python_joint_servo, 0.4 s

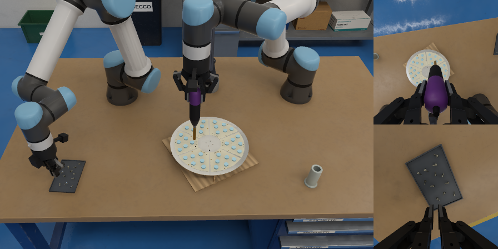R joints -33 17 113 129 90 -3, 572 -592 81, 0 -1 -100, 50 86 -1, 8. L joints 37 27 51 78 90 29, 521 -95 383, 0 0 -100, -14 -99 0, 35. Camera 1305 -138 1034, -71 2 -70, 2 100 0
right.servo_j([-0.572, 0.290, 1.968, 2.255, 1.572, -0.046])
right.gripper.move(0.008)
left.servo_j([0.644, 0.473, 0.888, 1.362, 1.568, 0.501])
left.gripper.move(0.035)

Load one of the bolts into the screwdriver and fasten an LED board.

right.servo_j([-0.566, 0.307, 1.963, 2.268, 1.572, -0.133])
right.gripper.move(0.010)
left.servo_j([0.644, 0.473, 0.884, 1.359, 1.569, 0.501])
left.gripper.move(0.025)
